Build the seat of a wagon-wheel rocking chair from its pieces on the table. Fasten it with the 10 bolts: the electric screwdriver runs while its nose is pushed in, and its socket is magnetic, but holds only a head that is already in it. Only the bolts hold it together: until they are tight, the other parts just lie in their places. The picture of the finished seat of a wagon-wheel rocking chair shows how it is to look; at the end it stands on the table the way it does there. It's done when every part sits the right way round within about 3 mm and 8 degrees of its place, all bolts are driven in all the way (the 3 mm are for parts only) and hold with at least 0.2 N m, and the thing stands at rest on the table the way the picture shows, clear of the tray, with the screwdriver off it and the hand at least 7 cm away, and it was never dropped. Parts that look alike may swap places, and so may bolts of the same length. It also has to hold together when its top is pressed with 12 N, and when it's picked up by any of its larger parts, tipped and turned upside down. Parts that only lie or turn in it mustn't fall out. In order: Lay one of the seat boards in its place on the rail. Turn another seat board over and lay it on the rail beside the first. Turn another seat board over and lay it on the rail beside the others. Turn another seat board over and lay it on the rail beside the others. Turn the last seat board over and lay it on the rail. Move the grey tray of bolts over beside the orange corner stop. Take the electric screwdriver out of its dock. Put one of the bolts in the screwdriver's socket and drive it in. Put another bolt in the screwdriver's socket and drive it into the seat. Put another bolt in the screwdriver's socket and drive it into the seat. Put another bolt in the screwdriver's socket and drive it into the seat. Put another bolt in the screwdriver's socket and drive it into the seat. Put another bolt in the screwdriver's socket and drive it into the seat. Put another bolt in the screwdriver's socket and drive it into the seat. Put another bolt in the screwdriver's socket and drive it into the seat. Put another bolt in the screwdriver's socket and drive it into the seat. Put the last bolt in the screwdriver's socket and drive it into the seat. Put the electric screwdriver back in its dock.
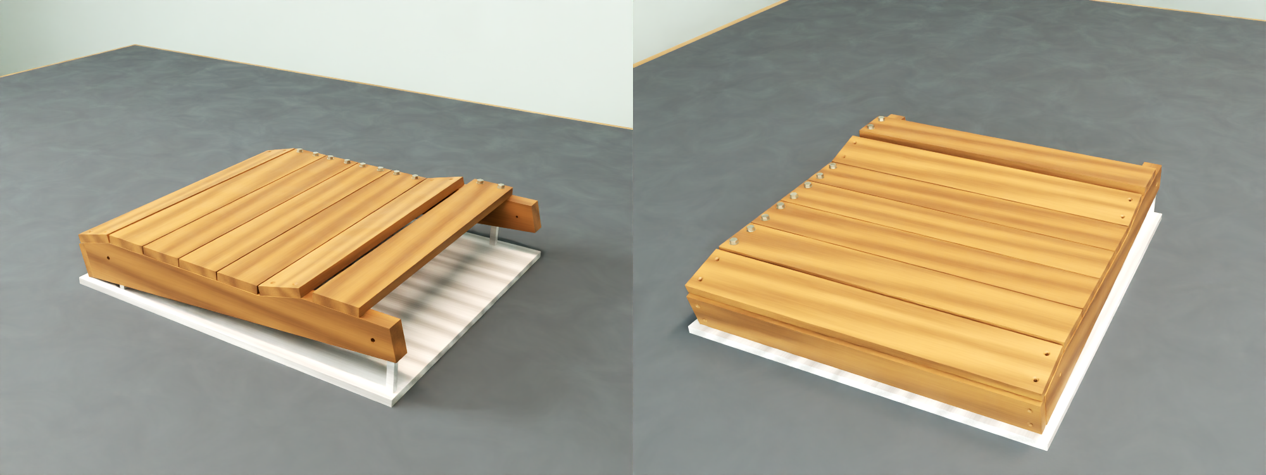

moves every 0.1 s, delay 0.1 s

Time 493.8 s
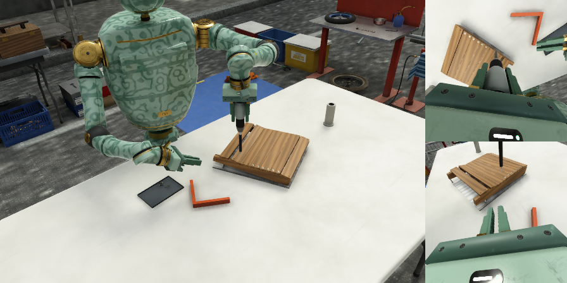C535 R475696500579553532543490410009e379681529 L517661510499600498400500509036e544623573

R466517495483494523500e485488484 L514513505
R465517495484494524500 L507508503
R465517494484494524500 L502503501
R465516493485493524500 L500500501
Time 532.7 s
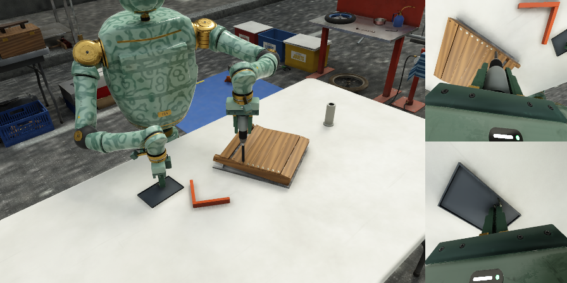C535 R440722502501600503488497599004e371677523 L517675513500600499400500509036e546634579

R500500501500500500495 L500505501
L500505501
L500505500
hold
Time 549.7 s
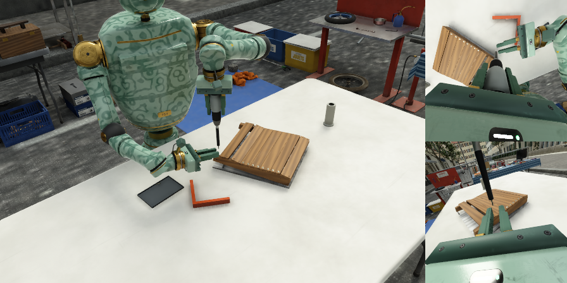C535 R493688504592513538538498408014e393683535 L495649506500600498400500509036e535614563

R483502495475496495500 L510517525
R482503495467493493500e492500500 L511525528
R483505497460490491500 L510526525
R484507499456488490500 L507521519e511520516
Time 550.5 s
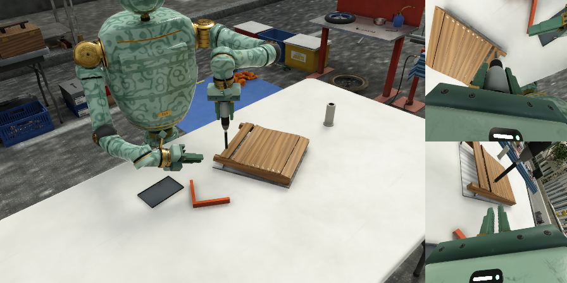C535 R478693502586537536546414477009e385684534 L502664521500600498400500509036e547625576

R484507501457478492500
R484507500458477492500
R484507500459475492500e493501499
R483507500460473493500
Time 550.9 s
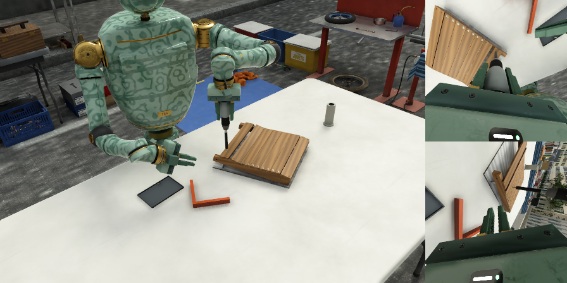C535 R471696502579551535531418549009e381685534 L502664521500600498400500509036e547625576

R483507500461471494500
R484507500462470495500e494499498
R484507500464469495500
R484506501465467495500
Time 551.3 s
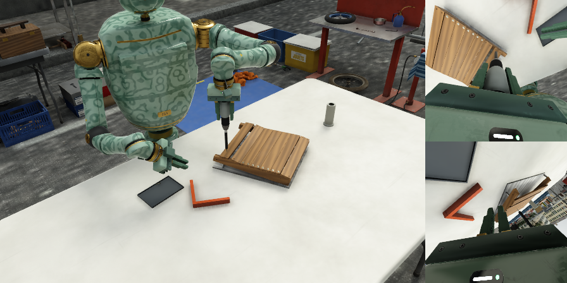C535 R464700502568566532493462592009e378685534 L502664521500600498400500509036e547625576

R483506500466465496500e494499497
R483506500467464497500
R484506500469463497500
R484506500470462498500
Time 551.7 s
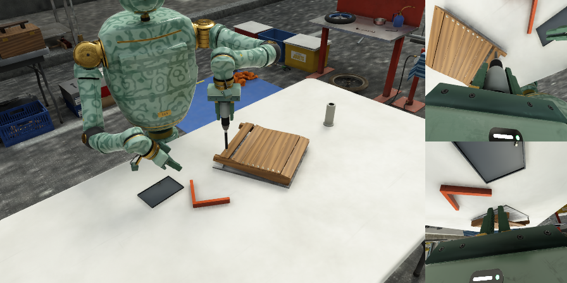C535 R457703503555579528443511582009e375684533 L502664521500600498400500509036e547625576

R483506500472460499500e495498497
R483506500473460500500
R484506500475459500500
R483507500477457501500e494497497
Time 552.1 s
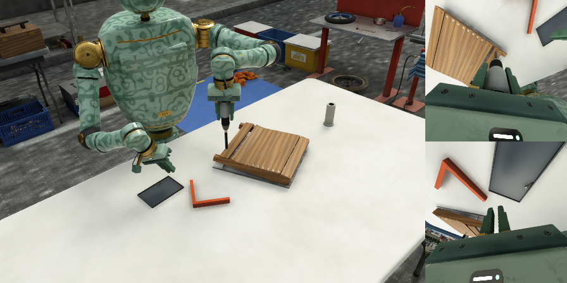C535 R449706502541589521410535524009e372683531 L502664521500600498400500509036e547625576

R482506499478456502500
R483506500480456503500e495498497
R483505500482455503500
R483505500483455504500e495498497
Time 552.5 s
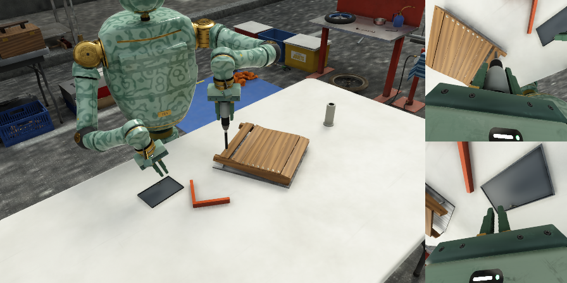C535 R442709502525596513417529452009e369682530 L502664521500600498400500509036e547625576

R482505499485454505500
R483505500487454506500e496498497
R484506500489454507500
R485507500491456507500
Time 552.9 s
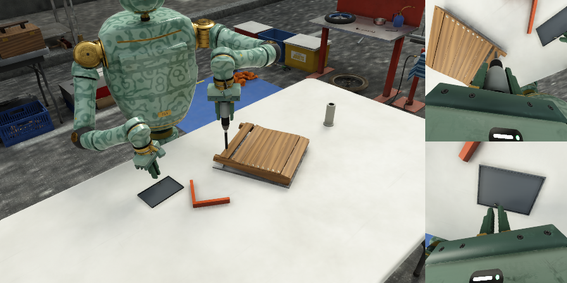C535 R434711502511599504468507405009e366681529 L502664521500600498400500509036e547625576

R488506499494462507500e494493492
R491506500496470506500
R494505500498480504500
R497504500499489502500
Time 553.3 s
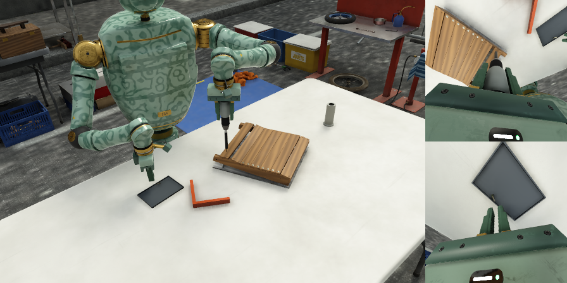C535 R430714502501600498521498402009e364679526 L502664521500600498400500509036e547625576

R499502500499496501500
hold
hold
hold
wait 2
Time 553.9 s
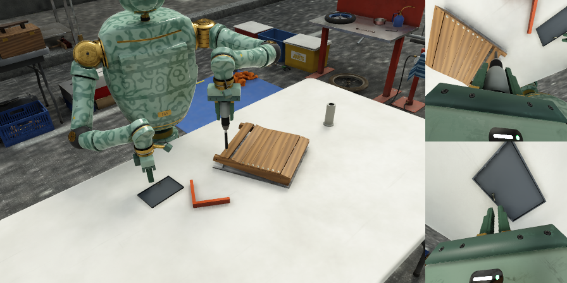C535 R430715501499600497527498404009e365679527 L502664521500600498400500509036e547625576

hold
hold
hold
hold
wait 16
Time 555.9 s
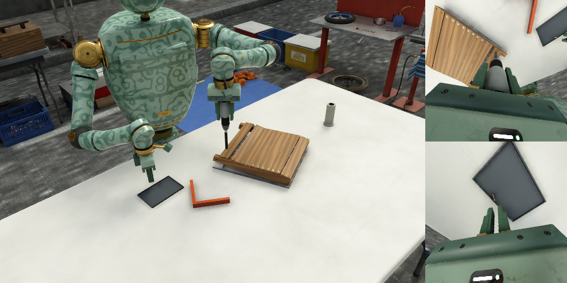C535 R430715501500600498527498404009e365679527 L502664521500600498400500509036e547625576

hold
hold
hold
hold
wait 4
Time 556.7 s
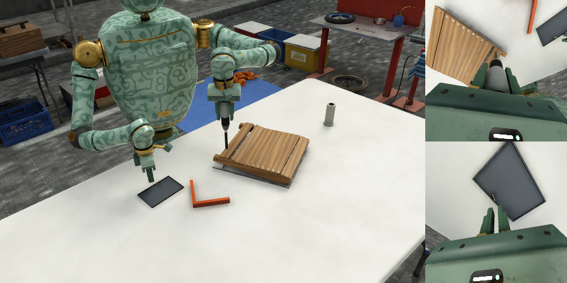C535 R430715501500600498527498404009e365679527 L502664521500600498400500509036e547625576

hold
hold
hold
hold
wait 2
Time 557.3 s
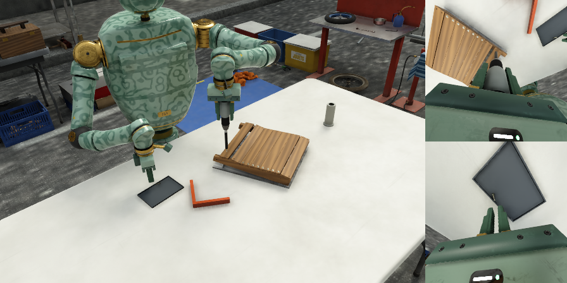C535 R430715501500600498527498404009e365679527 L502664521500600498400500509036e547625576

hold
hold
hold
hold
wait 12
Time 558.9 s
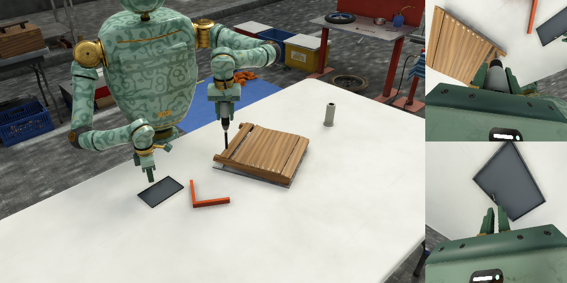C535 R430715501500600498527498404009e365679527 L502664521500600498400500509036e547625576

hold
R502502501 L500500501
R505505502 L500502501
R507509503500501500500 L500506500
R507512503 L500509500
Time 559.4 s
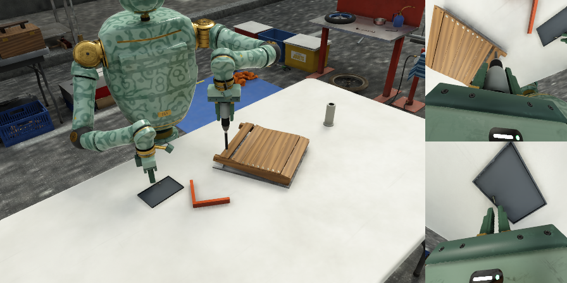C535 R431717502500600498526498404009e366680527 L502665521500600498400500509036e547626577

R505511503 L499509500
R503506502 L499506500
R500503501 L501504500
R499502500500500499497 L502503501
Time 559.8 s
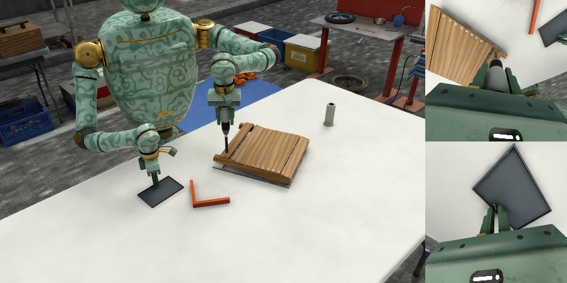C535 R433721503499600498526498403009e368682530 L502669521500600498400500509036e546629577

L500502502
R500501500 L497500502
R502501500 L497500500
R504501499 L498500497
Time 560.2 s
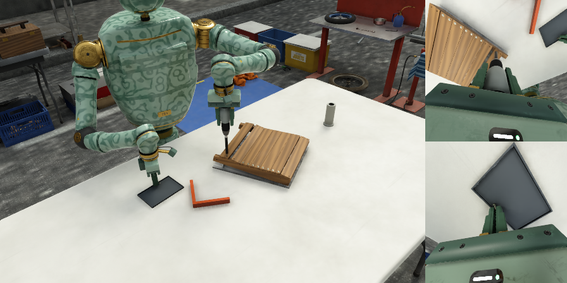C535 R433721502500600498525498403003e368682530 L502670521500600498400500509036e546630577

R506501498500500500500 L501500498
R507500497 L504500500
R507500497 L502500502
R507500497 L498500503
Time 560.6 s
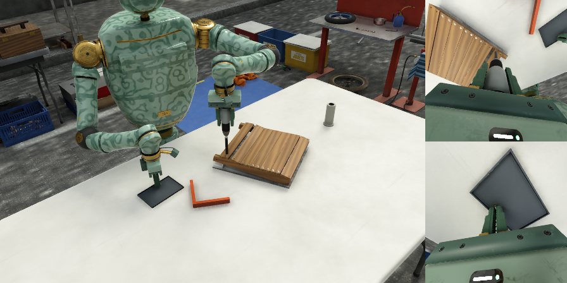C535 R435721501499600498525498403003e370682529 L503670521499600499400499509036e546630577

R506500499 L497501501
R506500502 L500501497
R504499502 L502499499
R501499501500500500505 L501497504
